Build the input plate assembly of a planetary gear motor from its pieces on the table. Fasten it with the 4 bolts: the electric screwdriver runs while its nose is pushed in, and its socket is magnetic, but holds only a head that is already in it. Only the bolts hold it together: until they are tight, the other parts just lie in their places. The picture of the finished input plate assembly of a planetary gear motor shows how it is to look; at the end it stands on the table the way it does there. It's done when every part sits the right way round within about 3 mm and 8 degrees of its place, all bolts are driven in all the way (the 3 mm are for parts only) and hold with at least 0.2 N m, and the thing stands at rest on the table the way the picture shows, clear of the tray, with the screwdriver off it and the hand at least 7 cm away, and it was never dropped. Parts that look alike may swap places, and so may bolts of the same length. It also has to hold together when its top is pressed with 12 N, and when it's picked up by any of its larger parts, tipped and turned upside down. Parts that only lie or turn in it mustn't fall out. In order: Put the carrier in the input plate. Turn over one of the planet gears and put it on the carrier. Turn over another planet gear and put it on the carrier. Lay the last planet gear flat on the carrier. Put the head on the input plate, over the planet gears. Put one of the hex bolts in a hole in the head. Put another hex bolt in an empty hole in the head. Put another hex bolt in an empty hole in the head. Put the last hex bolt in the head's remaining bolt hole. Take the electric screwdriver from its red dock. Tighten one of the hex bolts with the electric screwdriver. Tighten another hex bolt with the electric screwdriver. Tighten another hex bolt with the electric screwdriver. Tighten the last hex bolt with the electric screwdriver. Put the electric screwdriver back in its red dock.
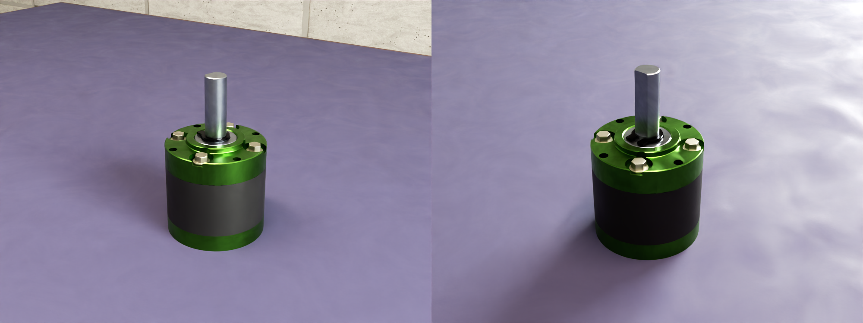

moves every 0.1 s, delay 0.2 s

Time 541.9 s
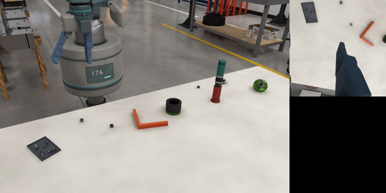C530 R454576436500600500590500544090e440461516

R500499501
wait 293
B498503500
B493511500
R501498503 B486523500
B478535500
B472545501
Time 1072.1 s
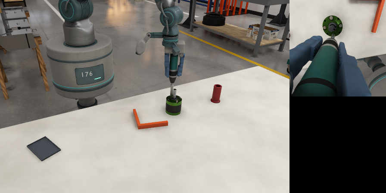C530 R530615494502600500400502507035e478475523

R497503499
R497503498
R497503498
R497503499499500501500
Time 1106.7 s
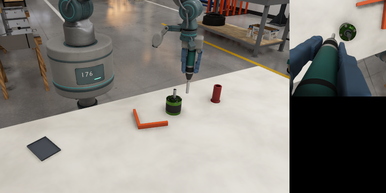C530 R550607489501600501404501526035e483480522

R546492526500492499500
R545492527500492499500
R542493527500493498500
R537495524500494498500
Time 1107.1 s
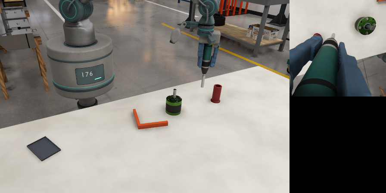C530 R569604499501600501401501515035e493487527

R531497520500496499500
R527497517500497499500
R519501512
R512503508
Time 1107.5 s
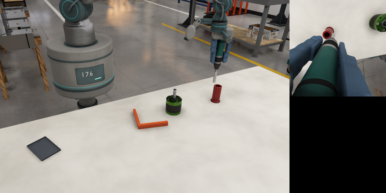C530 R584603508501600500400501508035e501495531

R505502503
R501499502
hold
hold
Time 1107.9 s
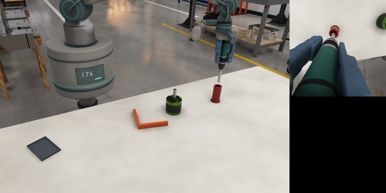C530 R590605511501600500400501507035e505500533

hold
hold
hold
R498497500
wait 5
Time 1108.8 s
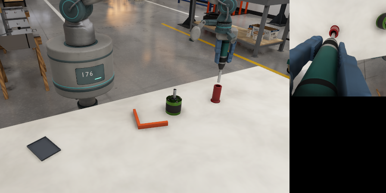C530 R589605511502600500400502507035e505500533

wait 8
R499502500
R499510501
R499518501501500500500
R499522500
R499524499
R499523500
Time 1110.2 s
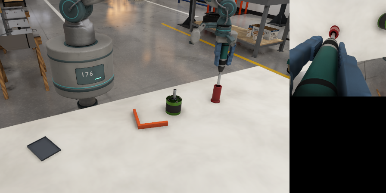C530 R590610511501600501400501507035e506502532

R499521501
R499518501
R499516501
R499513501
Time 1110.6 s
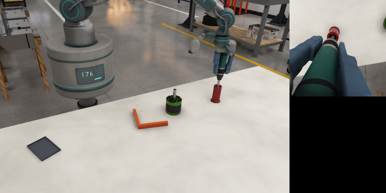C530 R590620511501600501400501507035e509508531

R498511501
R498508501
R498504501
hold
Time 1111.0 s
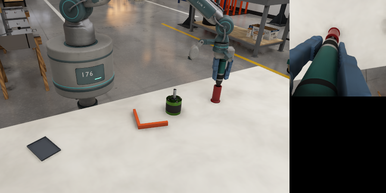C530 R590627511501600501400501507035e510512531

R499498500
hold
hold
hold
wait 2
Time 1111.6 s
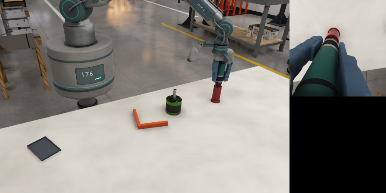C530 R590629511501600501400501507035e511513531

R498498501
R498499500
R498499500
R499499500
R499499500
R499500501
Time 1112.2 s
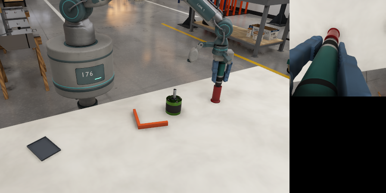C530 R590630511501600501400501507035e511513531

hold
R498499500
R498499500
R498500500
R498497500
